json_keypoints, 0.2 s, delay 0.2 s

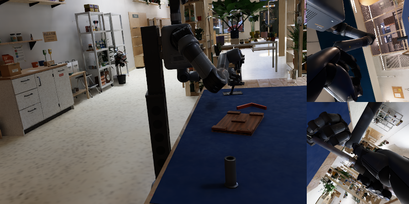R 466 98 317, 84 50 -21, -53 84 -10, 0, tips 68 95 79, 23 31 74, 6 27 64, -12 25 62. L 433 73 186, 52 -85 -6, 72 47 -51, 0, tips 17 -41 107, 24 -52 109, 6 -44 68, -13 -42 60. Base. Camera 38 -1691 576, -10 96 -25, 99 7 -11
{"right": {"points": [365.8, 37.4, 342.2, 471.7, 89.4, 317.8, 461.0, 106.2, 315.8], "thumb": [67.6, 95.0, 78.9], "index": [23.4, 30.9, 74.0], "middle": [5.6, 27.2, 63.5], "ring": [-11.8, 24.9, 61.9]}, "left": {"points": [371.0, 176.1, 193.1, 440.0, 78.2, 180.9, 425.6, 68.8, 191.1], "thumb": [16.9, -41.1, 107.1], "index": [24.4, -51.9, 108.7], "middle": [5.6, -44.0, 68.1], "ring": [-13.4, -41.6, 60.1]}, "base": [0.0, 0.0, 0.000]}

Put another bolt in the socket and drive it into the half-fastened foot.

{"right": {"points": [365.3, 35.3, 341.1, 469.5, 90.0, 315.6, 458.4, 106.5, 313.6], "thumb": [67.2, 95.3, 79.1], "index": [23.4, 31.2, 67.8], "middle": [5.6, 31.2, 59.9], "ring": [-11.8, 28.1, 55.1]}, "left": {"points": [370.7, 176.1, 193.0, 439.7, 78.2, 180.9, 425.3, 68.8, 191.1], "thumb": [17.8, -43.0, 106.8], "index": [24.4, -48.1, 105.8], "middle": [5.6, -44.0, 67.5], "ring": [-13.2, -41.6, 59.9]}}
